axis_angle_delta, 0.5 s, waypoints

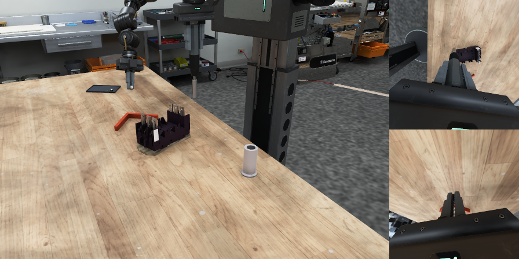R 419 -396 77, 33 32 -89, -93 30 -23, 5. L 511 75 336, -1 0 -100, 92 -38 -1, 29. Base. Camera 1236 738 540, -66 -61 -44, -67 74 -1

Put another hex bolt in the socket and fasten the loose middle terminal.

right position: 3.0 18.1 2.7; rotation: 0.83 -0.39 -0.40 24.4; gripper: 0.0
left position: 0.0 0.0 0.1; gripper: 0.0
base: 0.0 0.0 0.0
